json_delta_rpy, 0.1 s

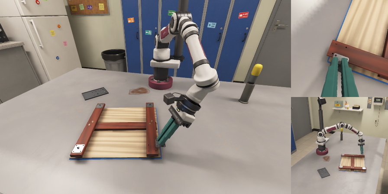R 546 111 62, 28 -45 -85, -85 -53 0, 6. Camera 867 158 434, -81 -26 -52, -29 96 -2

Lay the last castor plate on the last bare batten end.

{"arm": {"position": {"x": 3.6, "y": -5.9, "z": -1.1}, "grip": 0.00}}
